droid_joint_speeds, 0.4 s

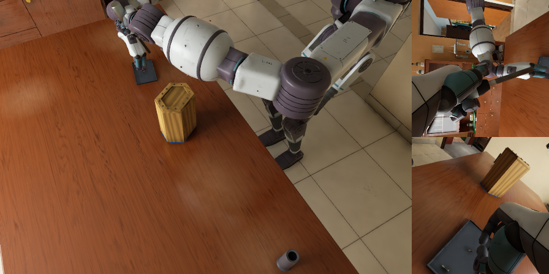R joints 92 57 -73 81 -68 67 102, 747 -337 40, 6 1 -100, 0 100 1, 0, tips 24 45 133, 27 71 136, 8 54 93. L joints 122 25 -89 87 -62 31 93, 834 -192 349, 63 -46 -63, 49 86 -13, 0, tips 85 -117 98, 31 -42 85, 7 -41 71. Torso joints 413. Base. Camera 962 710 1008, -26 -49 -83, -89 46 1

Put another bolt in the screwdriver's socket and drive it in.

[-0.02, -0.09, -0.01, -0.16, 0.07, 0.22, -0.28, 1.00, 0.000, 0.000, 0.000, 0.000, 0.000, 0.000, 0.000, 0.000, 0.000, 0.00, 0.00, 0.00, 0.00, 0.00, 0.00, 0.00, 1.00, 0.000, 0.000, 0.000, 0.000, 0.000, 0.000, 0.000, 0.000, 0.000, 0.000, 0.000, 0.000, 0.000]
